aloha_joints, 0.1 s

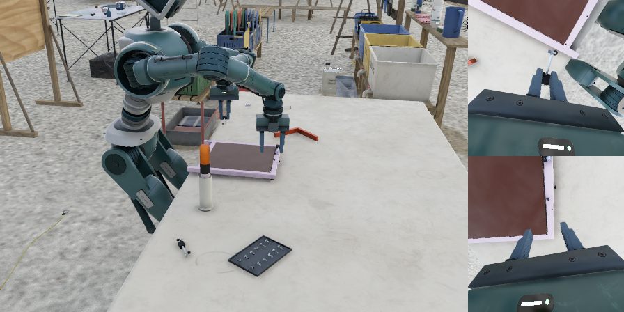R joints 107 29 -126 96 -77 62 140, 478 -143 94, 1 1 -100, 99 16 1, 56. L joints 71 36 -83 139 -103 99 23, 263 99 116, 1 1 -100, -98 -21 -1, 16. Torso joints 351. Base. Camera 602 -1654 738, -15 90 -41, 99 17 1
[1.239, 0.622, -1.444, 2.422, -1.805, 1.731, 0.401, 0.15, 1.868, 0.503, -2.190, 1.674, -1.336, 1.081, 2.439, 0.51, 0.351, 0.000, 0.000, 0.000]

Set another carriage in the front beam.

[1.200, 0.465, -1.523, 2.371, -1.888, 1.720, 0.397, 0.00, 1.857, 0.652, -2.188, 1.713, -1.389, 1.112, 2.330, 0.51, 0.355, 0.000, 0.000, 0.000]
